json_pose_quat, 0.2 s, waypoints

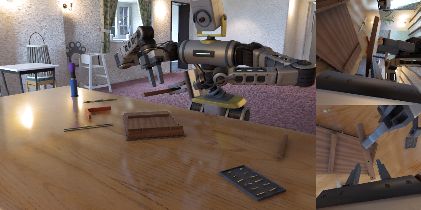R 457 -21 957, 10 37 -92, 24 89 38, 45. L 409 17 922, 28 -90 -33, -10 -37 93, 13. Base. Camera 1312 636 1151, -77 -59 -26, -61 79 0
{"right": {"position": [0.457, -0.021, 0.957], "rotation": [0.025, 0.126, 0.972, 0.194], "gripper": 0.045}, "left": {"position": [0.409, 0.017, 0.922], "rotation": [0.561, 0.814, 0.040, 0.143], "gripper": 0.013}, "base": [0.000, 0.000, 0.000]}

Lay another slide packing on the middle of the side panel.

{"right": {"position": [0.457, -0.017, 0.945], "rotation": [0.028, 0.126, 0.973, 0.192]}, "left": {"position": [0.408, 0.017, 0.922], "gripper": 0.000}}
